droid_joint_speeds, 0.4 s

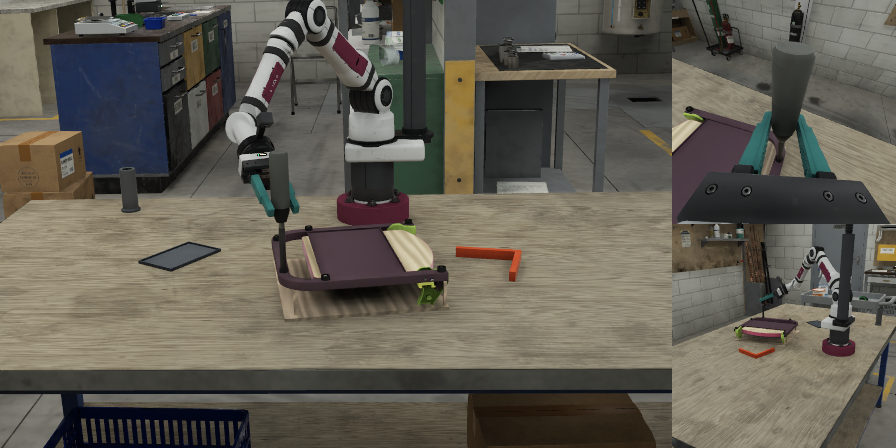R joints 33 44 95 83 59 29, 570 -145 191, 83 37 -41, 41 -91 0, 34. Camera 2108 45 635, -95 -6 -29, -5 100 -3

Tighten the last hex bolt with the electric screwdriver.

[0.06, -0.11, 0.04, -0.17, 0.09, 0.05, 1.00]
